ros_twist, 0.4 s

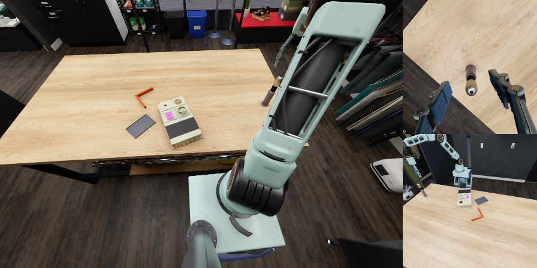R 514 -303 1066, 0 0 -100, 51 86 0, 69. Base. Camera -14 129 1427, 50 -5 -87, -9 -100 0

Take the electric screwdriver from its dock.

twist: {linear: {x: 0.084, y: -0.055, z: -0.079}, angular: {x: 0.00, y: 0.00, z: 0.00}}
gripper: {position: 0.070}
cmd_vel: {linear: {x: 0.000, y: 0.000}, angular: {z: 0.000}}
